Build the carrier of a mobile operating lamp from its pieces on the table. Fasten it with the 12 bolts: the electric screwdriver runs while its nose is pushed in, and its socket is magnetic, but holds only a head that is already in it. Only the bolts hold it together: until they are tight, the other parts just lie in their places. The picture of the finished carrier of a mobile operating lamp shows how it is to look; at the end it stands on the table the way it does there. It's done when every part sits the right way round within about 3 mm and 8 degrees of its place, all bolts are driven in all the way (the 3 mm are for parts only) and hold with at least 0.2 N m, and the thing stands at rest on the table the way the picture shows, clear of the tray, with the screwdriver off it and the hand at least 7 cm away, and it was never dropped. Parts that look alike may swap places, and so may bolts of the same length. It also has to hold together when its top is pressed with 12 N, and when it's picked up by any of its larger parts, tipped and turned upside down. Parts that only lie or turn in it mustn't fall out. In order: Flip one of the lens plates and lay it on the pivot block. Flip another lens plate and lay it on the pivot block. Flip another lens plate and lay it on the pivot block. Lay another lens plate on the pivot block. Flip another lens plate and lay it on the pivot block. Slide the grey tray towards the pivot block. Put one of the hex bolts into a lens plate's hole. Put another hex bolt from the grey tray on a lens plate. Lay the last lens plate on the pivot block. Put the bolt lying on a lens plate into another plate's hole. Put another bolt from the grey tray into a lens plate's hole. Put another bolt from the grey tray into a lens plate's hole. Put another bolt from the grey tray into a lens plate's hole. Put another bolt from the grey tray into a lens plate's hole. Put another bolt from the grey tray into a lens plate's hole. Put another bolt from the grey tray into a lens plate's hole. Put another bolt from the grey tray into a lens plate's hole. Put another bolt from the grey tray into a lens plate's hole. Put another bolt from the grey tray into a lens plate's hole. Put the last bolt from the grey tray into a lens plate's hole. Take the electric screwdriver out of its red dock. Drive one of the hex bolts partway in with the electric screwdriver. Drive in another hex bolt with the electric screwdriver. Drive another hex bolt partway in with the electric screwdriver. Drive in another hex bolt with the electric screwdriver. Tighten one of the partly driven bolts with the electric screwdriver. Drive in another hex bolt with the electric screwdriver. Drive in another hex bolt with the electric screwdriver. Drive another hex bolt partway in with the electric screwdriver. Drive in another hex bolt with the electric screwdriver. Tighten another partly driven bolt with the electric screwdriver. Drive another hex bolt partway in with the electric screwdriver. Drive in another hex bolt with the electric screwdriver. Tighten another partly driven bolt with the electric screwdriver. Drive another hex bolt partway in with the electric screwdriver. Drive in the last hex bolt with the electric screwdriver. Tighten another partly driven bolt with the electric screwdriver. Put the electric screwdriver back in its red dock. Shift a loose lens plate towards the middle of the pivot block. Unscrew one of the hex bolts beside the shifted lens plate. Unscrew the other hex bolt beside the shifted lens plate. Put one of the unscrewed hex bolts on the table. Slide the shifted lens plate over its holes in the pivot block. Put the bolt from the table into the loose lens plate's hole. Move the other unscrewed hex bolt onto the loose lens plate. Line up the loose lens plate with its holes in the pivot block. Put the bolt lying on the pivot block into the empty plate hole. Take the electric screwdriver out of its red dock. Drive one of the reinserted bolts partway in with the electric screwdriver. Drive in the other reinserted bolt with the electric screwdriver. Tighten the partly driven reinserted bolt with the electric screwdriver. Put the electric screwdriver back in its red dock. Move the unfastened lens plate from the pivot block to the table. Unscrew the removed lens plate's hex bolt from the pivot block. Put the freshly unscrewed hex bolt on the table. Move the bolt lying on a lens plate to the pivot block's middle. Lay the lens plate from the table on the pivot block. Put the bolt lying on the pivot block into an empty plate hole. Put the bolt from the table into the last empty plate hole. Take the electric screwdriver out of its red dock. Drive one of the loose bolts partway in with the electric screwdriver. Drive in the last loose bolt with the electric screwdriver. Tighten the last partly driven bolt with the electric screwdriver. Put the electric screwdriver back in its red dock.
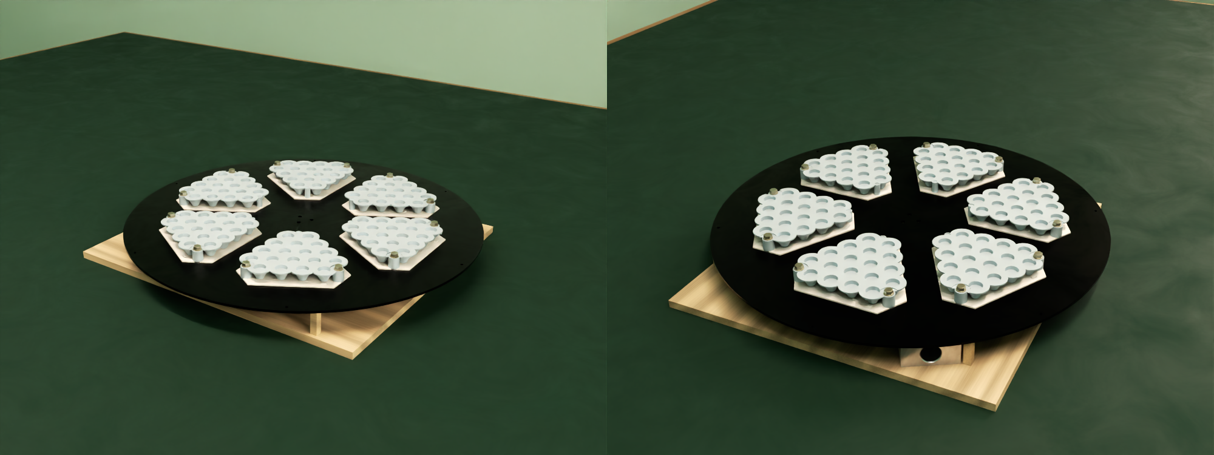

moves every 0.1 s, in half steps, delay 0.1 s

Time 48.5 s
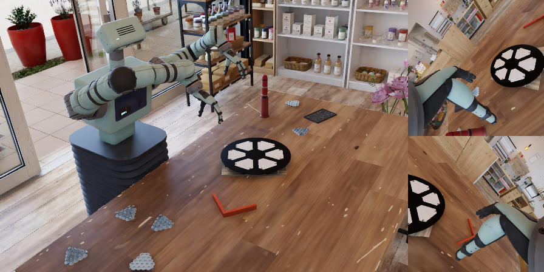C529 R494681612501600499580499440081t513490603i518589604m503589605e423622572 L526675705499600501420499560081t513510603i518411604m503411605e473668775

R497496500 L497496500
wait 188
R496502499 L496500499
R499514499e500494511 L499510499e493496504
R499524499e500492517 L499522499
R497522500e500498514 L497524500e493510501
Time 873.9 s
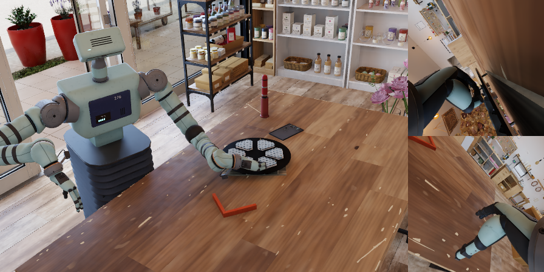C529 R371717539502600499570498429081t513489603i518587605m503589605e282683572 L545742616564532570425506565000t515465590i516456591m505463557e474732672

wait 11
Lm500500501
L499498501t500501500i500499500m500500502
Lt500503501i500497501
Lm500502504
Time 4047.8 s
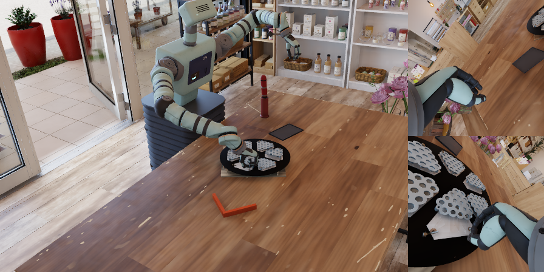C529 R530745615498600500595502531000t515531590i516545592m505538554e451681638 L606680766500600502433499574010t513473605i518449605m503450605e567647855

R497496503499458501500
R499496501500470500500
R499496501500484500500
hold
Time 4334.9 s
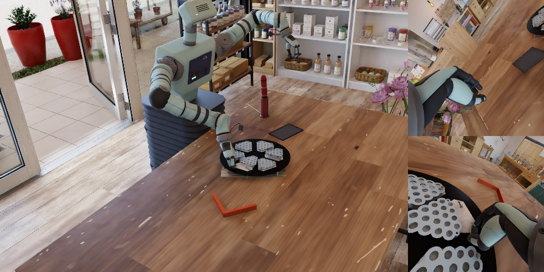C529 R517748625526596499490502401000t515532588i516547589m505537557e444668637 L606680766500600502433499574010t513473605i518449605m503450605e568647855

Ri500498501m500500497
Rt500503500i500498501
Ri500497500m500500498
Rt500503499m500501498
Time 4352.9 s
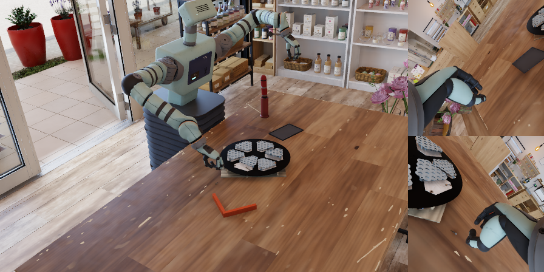C529 R494735603502600500584498446006t515526591i515553592m505537563e417654642 L605680766500600502433499574010t513473605i518449605m503450605e567647855

hold
Rt500497503i499504504
Rt500488511i498515512
Rt500474514i497528513
Rt500472510i499528507
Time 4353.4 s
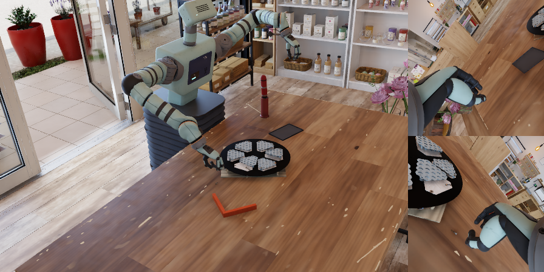C529 R494735603502600500584498446018t515519598i513562601m505537563e418654642 L605680766500600502433499574010t513473605i518449605m503450605e567647855

Rt499475502i500521500
Rt498486498
hold
hold
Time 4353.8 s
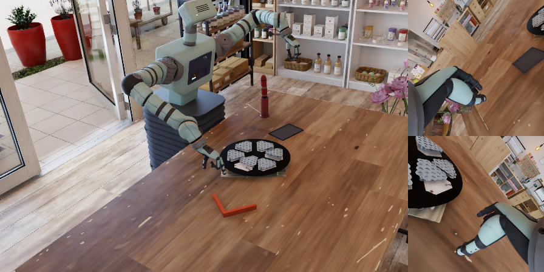C529 R494735603502600500584498446058t514492603i513589604m505537563e418654642 L605680766500600502433499574010t513473605i518449605m503450605e567647855

hold
Rt500501501i500498501
R504498504t500511502i500491502
R511498506
R523500512499504499500t500508501i500495501
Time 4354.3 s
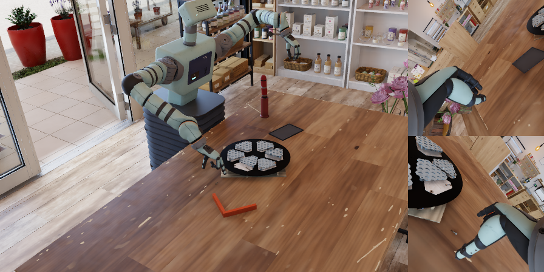C529 R495735603502600500585498447053t513495604i513584605m505537563e418654642 L605680766500600502433499574010t513473605i518449605m503450605e567647855

R534500517t500504500i500496500
R541500519500504500500t500503500
R544502519499506501500t500503500i500497500e537504489
R544502519500506500500t500503500i500497500
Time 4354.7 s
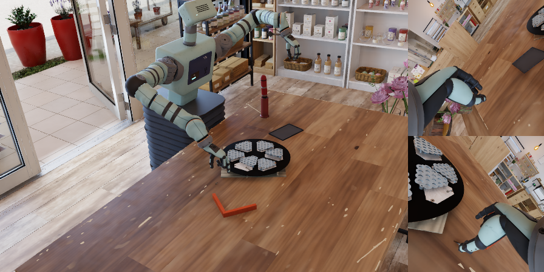C529 R503736606502600500583498444043t513502605i513578606m505537563e424656640 L605680766500600502433499574010t513473605i518449605m503450605e567647855

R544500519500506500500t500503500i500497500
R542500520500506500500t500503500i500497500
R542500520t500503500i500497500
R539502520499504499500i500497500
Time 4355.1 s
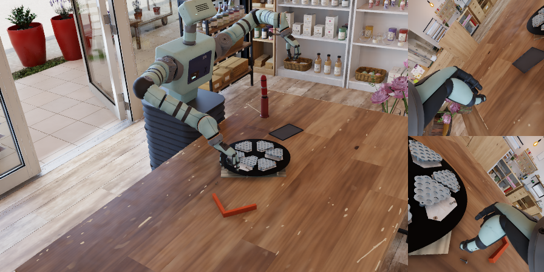C529 R513737610502600500580499440038t513505605i513575606m505537563e431658638 L605680766500600502433499574010t513473605i518449605m503450605e567647855

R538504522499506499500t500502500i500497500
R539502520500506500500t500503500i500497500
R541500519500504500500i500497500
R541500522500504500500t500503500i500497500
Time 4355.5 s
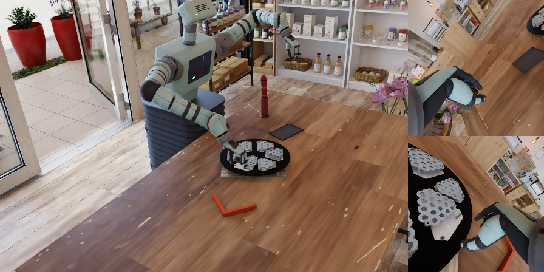C529 R522738615502600500578498437033t513508605i513571606m505537563e439661637 L605680766500600502433499574010t513473605i518449605m503450605e567646855

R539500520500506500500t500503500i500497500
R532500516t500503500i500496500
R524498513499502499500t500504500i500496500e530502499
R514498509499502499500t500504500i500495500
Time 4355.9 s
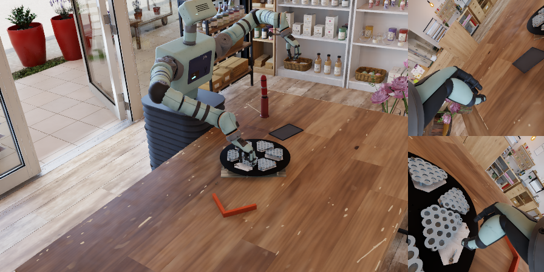C529 R530739618502600500576499435028t513511605i513567606m505537563e446662637 L606680766500600502433499574010t513473605i518449605m503450605e567647855

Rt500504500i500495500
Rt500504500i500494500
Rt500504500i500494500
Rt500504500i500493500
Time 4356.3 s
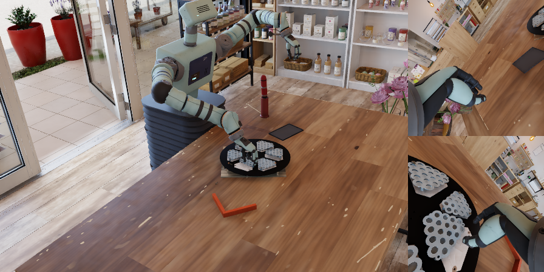C529 R532739619502600499575498434021t513515605i513561606m505537562e447662637 L606680766500600502433499574010t513473605i518449605m503450605e567647855

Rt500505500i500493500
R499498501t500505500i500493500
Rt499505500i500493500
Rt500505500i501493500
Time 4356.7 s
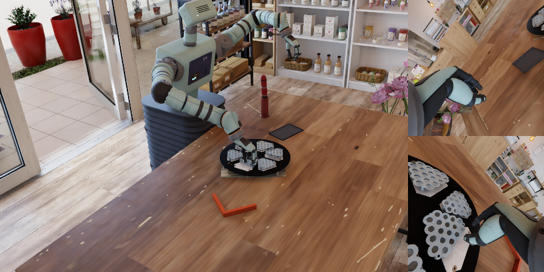C529 R532739619502600499575498434012t513521605i513553606m505537563e447662637 L606680766500600502433499574010t513473605i518449605m503450605e567647855

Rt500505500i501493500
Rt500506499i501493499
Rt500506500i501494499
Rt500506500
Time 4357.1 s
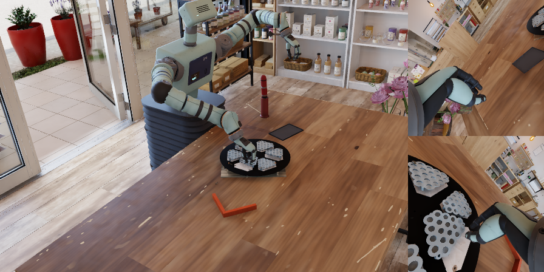C529 R531739619502600499575498434002t513527605i514545606m505537563e447662637 L605680766500600502433499574010t513473605i518449605m503450605e567647855

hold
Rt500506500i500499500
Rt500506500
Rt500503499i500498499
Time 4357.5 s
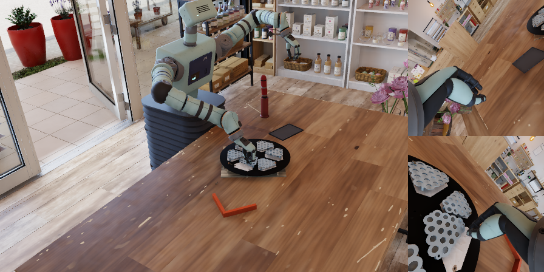C529 R531739619502600499575498434000t513532605i514543606m505537563e447662637 L606680766500600502433499574010t513473605i518449605m503450605e567647855

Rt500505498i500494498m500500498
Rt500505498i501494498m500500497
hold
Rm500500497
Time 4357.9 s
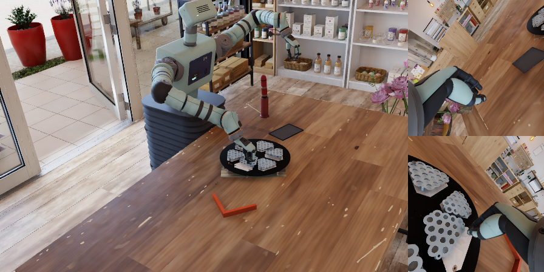C529 R531739619502600499575498434000t513533605i514542605m505537560e447662637 L606680766500600502433499574010t513473605i518449605m503450605e567647855

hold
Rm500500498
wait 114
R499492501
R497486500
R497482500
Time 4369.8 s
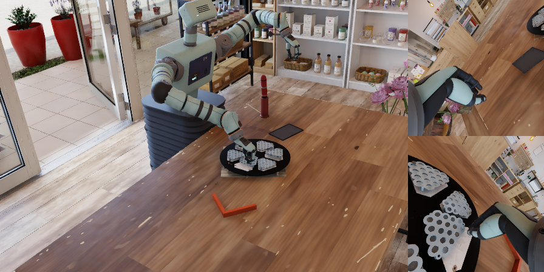C529 R531738619502600499575498434000t513533605i515542605m505537558e446661637 L606680766500600502433499574010t513473605i518449605m503450605e567647855

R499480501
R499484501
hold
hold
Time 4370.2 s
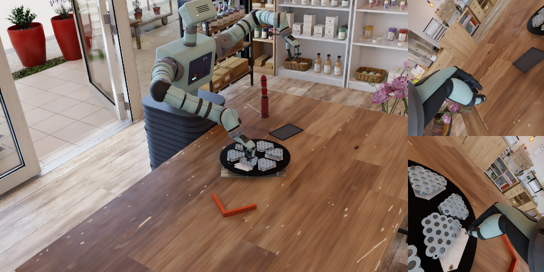C529 R531735619502600499575498434000t513533605i515542605m505537558e446660637 L606680766500600502433499574010t513473605i518449605m503450605e567647855

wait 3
Ri500497499
Rt500497501i499507502m500500506
Rt500480503i499522503m499505527
Rt499470502i501537501m498526543
Rt501464498i502537498m499548540
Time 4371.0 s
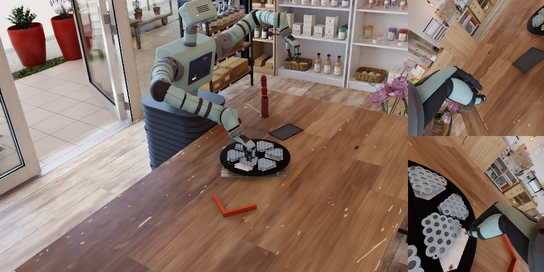C529 R531735619502600499575498434009t512524607i513555608m504536574e446660637 L606680766500600502433499574010t513473605i518449605m503450605e567647855

Rt501472496i502526496m501543522
Rt501482496i502514497m499526506
Ri502506498m499514499
Ri502503499m499509500
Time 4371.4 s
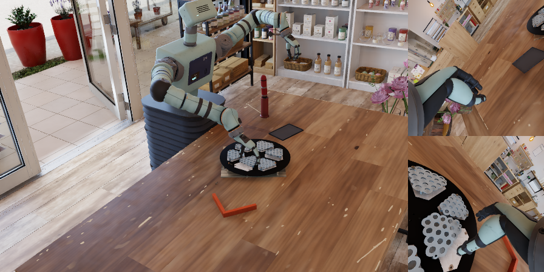C529 R531736619502600499575498434080t513492604i516588604m504582606e446660637 L606680766500600502433499574010t513473605i518449605m503450605e567647855

hold
Rt500502501i501500500m500499500
R497498503500496500500t500501501i500501500m500499500
R499498504500490500500
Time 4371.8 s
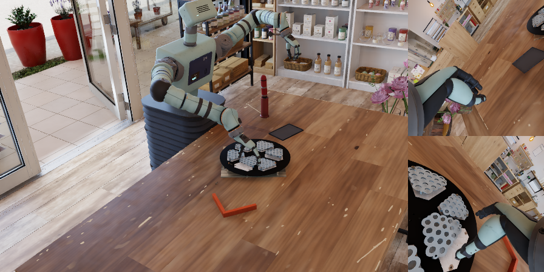C529 R531736619502600499575498434081t513491604i518586605m503588605e445660637 L606680766500600502433499574010t513473605i518449605m503450605e567647855

R499498507500482500500
R498500510500472500500
R500500511500466500500
R501498510501464499500
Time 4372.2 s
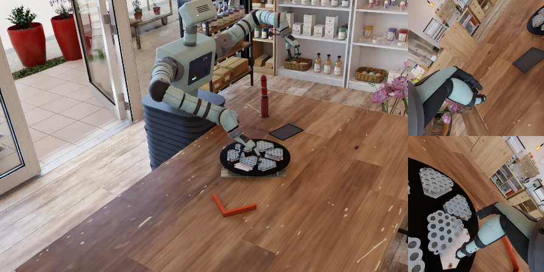C529 R531736621502600499586498448081t513491604i517587605m503588605e444660637 L606680766500600502433499574010t513473605i518449605m503450605e567647855

R501498510501462499500
R501498513499462499500
R501498513499464499500
R500498511501464499500
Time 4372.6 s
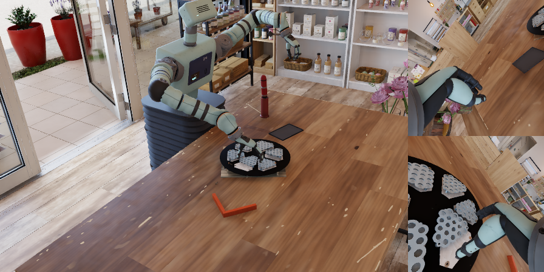C529 R531736623503600500597497475081t513491604i517587605m503588605e444660637 L606680766500600502433499574010t513473605i518449605m503450605e567647855

R500500511500462500500
R501500513500462500500
R498502513500462500500
R498502513501462499500
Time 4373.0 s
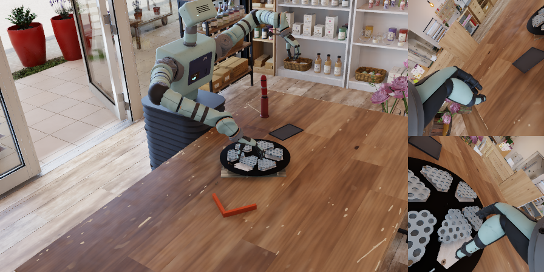C529 R532737625502600501600498503081t513491604i517587605m503588605e443666637 L606680766500600502433499574010t513473605i518449605m503450605e567647855

R498500513501462499500
R498498513500462500500
R501500513499462499500
R501500513499462499500
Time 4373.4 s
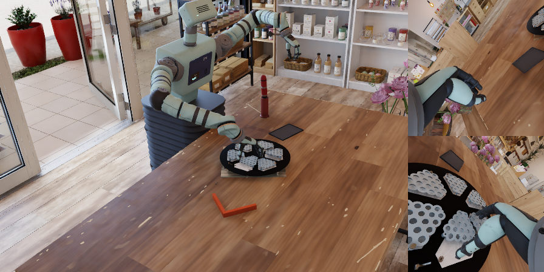C529 R531737627502600502595497532081t513491604i517587605m503588605e445672637 L605680766500600502433499574010t513473605i518449605m503450605e567647855

R500500514500464500500e527516505
R500498514500464500500
R500498514500464500500
R498500513500464500500
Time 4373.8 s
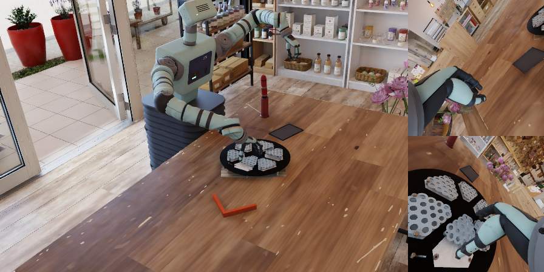C529 R532738630502600502582497557081t513491604i517587605m503588605e450675638 L605680766500600502433499574010t513473605i518449605m503450605e567647855

R500498508500470500500
R501498504500480500500
R501496504500490500500
hold
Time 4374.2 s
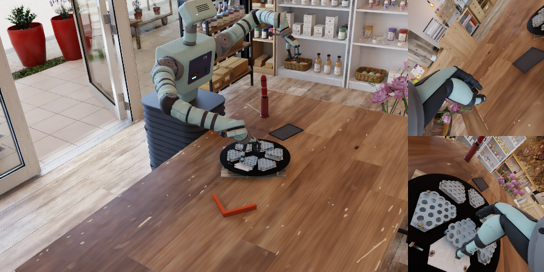C529 R532738631502600503569496572081t513491604i517587605m503588605e454677638 L606680766500600502433499574010t513473605i518449605m503450605e567647855

hold
hold
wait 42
Rm500499500
R496500501
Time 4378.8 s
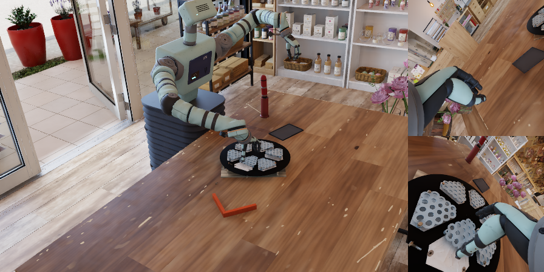C529 R532738631502600503569497573081t513491604i517587605m503588605e454677638 L606680766500600502433499574010t513473605i518449605m503450605e567647855

R496502501e503516500
R497504500
R497508500
R497508500
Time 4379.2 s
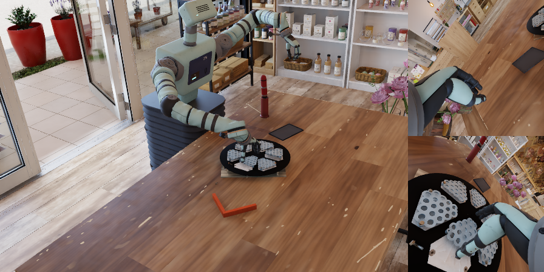C529 R532740631502600503569496573081t513491604i517587605m503587605e454679638 L606680766500600502433499574010t513473605i518449605m503450605e567647855

R496508501501498501500
R496508501
R499508501
R500508500
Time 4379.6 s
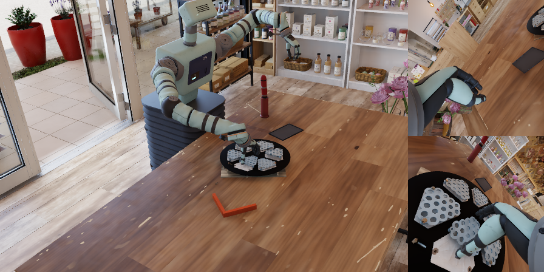C529 R531742631501600504568496573081t513491604i517587605m503587605e455681639 L606680766500600502433499574010t513473605i518449605m503450605e567647855

R499508501
R499508501
R499506501
R499506501
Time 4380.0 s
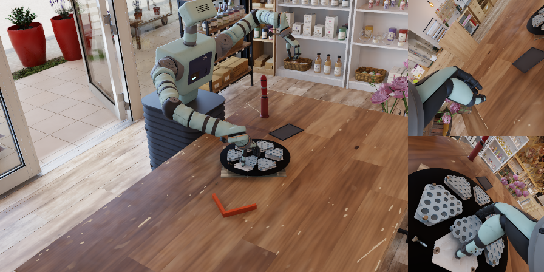C529 R532744631501600504568496573081t513491604i517587605m503587605e455682639 L606680766500600502433499574010t513473605i518449605m503450605e567647855

R499496501t499501500
hold
hold
hold
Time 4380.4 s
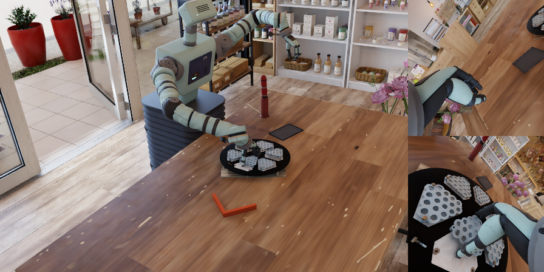C529 R532744631501600504568497573081t513492604i517587605m503587605e455682639 L606680766500600502433499574010t513473605i518449605m503450605e567647855

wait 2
R497498500
Rt500503501i500498501m500498500
R496496501t500510501i500493501m500493500
R496494501t500514501i500488501m500488500
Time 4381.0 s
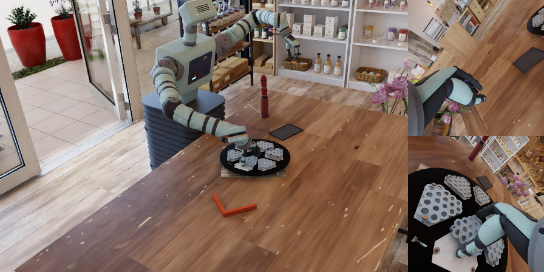C529 R531744631501600503568497573077t513495604i517584606m503585605e455682639 L606680766500600502433499574010t513473605i518449605m503450605e567647855

Rt500512500m500488500
Rt500499500i500505499m501500500
Rt500504501i500504500m500502500
Rt500505501i500501500
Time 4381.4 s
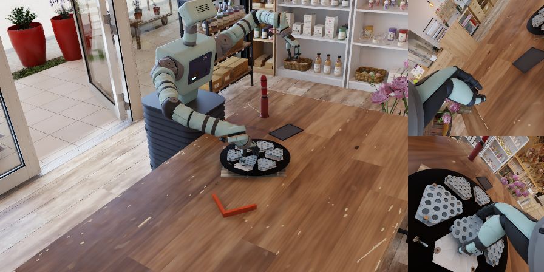C529 R531744631501600504568497573073t513498605i517585606m504581605e455682639 L606680766500600502433499574010t513473605i518449605m503450605e567647855

Rt500507501m500498500
hold
Rm500496500
Ri500498501
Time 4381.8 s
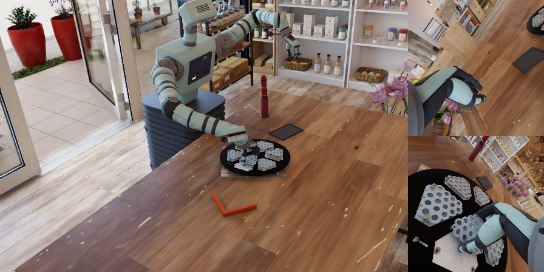C529 R531744631501600504568497573070t513500605i517584605m504581605e455682639 L606680766500600502433499574010t513473605i518449605m503450605e567647855

hold
Ri500497501
hold
hold
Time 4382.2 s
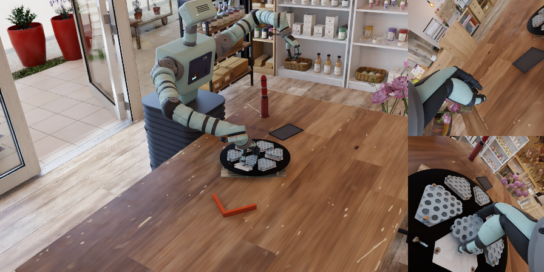C529 R531744631501600504568497573070t513500605i518584606m503580605e455682639 L606680766500600502433499574010t513473605i518449605m503450605e567647855

Rm500498500
hold
Rt499504500i500498500
R497496503t499503500i500499500
hold
R499496501t500503500
R499494501m500499500
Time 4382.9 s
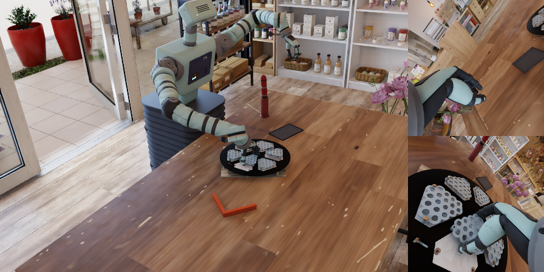C529 R531744631501600504568497573070t512499605i518584606m503580605e455682639 L606680766500600502433499574010t513473605i518449605m503450605e567647855

R499490501
R499490501
R499492501t501502501
hold
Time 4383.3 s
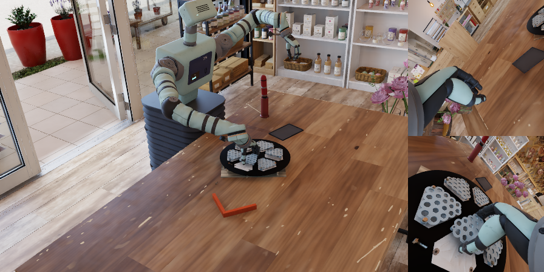C529 R531743631501600504568497573070t513499604i518584606m503580605e454681639 L606680766500600502433499574010t513473605i518449605m503450605e567647855

hold
R497496500t500503500m500498500
hold
R499496501
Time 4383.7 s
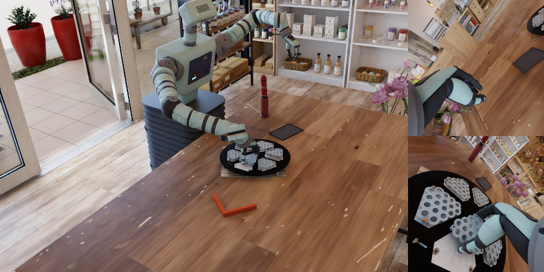C529 R531742631501600504568497573070t513499605i518584606m503580605e454681639 L606680766500600502433499574010t513473605i518449605m503450605e567647855

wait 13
Rt499503500
hold
hold
Rm501498500
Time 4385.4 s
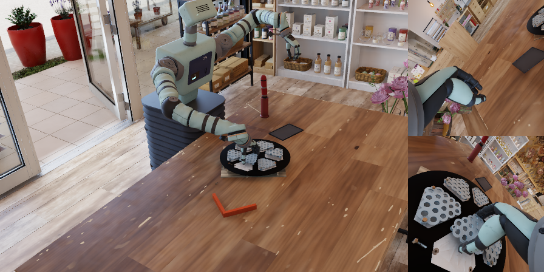C529 R531742631501600504568497573070t513499604i518584606m503580605e454681639 L606680766500600502433499574010t513473605i518449605m503450605e567647855

hold
Rt500503501
hold
hold
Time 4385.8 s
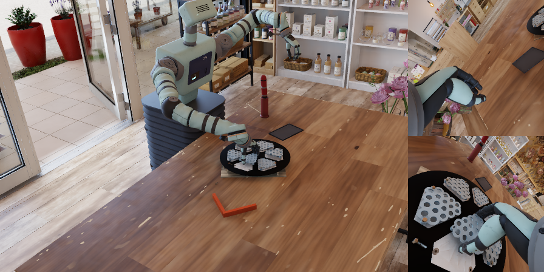C529 R531742631501600504568497573070t512499604i518584606m504580605e454681639 L606680766500600502433499574010t513473605i518449605m503450605e567647855

Rt501503500
hold
hold
Rm500498500
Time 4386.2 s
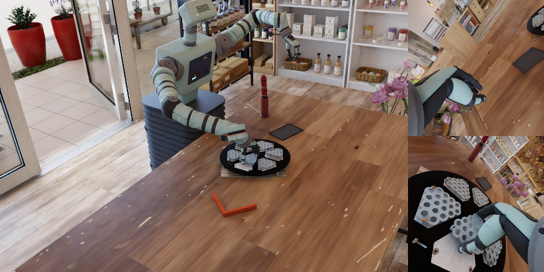C529 R531742631501600504568497573070t513499604i518584606m504580605e454681639 L606680766500600502433499574010t513473605i518449605m503450605e567647855

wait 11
Rm499499500
hold
hold
R493496499499498499500
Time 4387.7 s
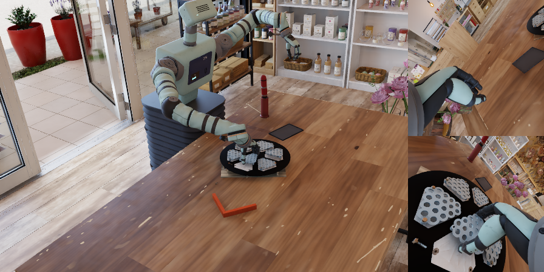C529 R531742631501600504568497573070t513499604i518584606m503580605e454681639 L606680766500600502433499574010t513473605i518449605m503450605e567647855

R490498496499496499500
R490498493500494500500m501498500
R489496489500490500500
R486496486500490500500e510514504
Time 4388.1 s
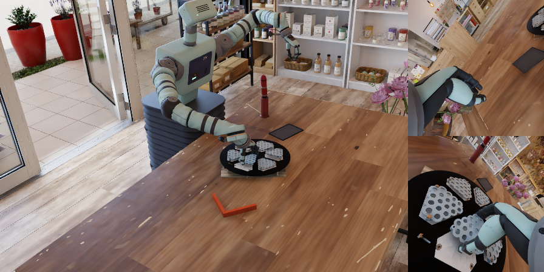C529 R530742629502600503565496576070t513499604i518584606m503580605e455682639 L605680766500600502433499574010t513473605i518449605m503450605e567647855

R485498487500490500500
R483498486500490500500
R485496487500490500500e511512506
R489498491500492500500
